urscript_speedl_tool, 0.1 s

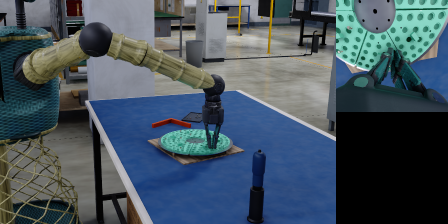R 176 596 1647, 0 100 0, 100 0 0, 6. Base. Camera 646, 0 27 96, 100 0 0

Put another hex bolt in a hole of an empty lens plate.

speedl(in_tool([0.004, 0.000, -0.005, 0.00, 0.00, 0.00]), a=5)
rq_move(225)
set_base([0.000, 0.000, 0.00])
